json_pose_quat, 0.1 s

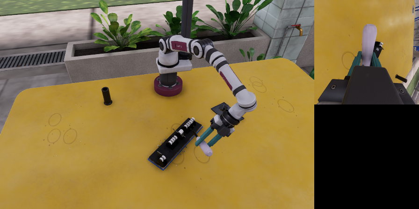R 541 18 128, 6 -60 -80, -34 -76 55, 29. Camera 1053 -237 860, -73 11 -68, 18 98 -2
{"arm": {"position": [0.541, 0.018, 0.128], "rotation": [0.309, 0.935, -0.154, 0.083], "gripper": 0.029}}

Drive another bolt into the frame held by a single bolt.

{"arm": {"position": [0.520, 0.008, 0.153], "rotation": [0.352, 0.892, -0.249, 0.135], "gripper": 0.000}}
